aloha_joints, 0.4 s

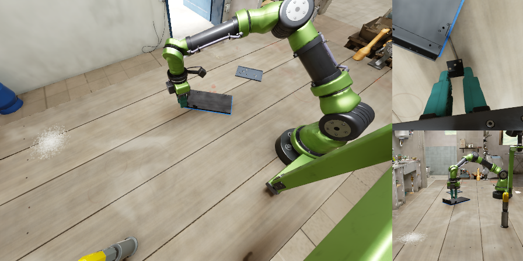R joints -3 56 57 78 -72 86 -44, 419 285 78, -1 -2 -100, -99 16 1, 20. Camera 37 463 531, 43 -28 -85, -55 -84 0
[-0.045, 0.971, 0.988, 1.357, -1.259, 1.505, -0.765, 0.21]

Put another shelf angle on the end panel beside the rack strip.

[0.029, 0.936, 0.958, 1.363, -1.201, 1.487, -0.386, 0.13]
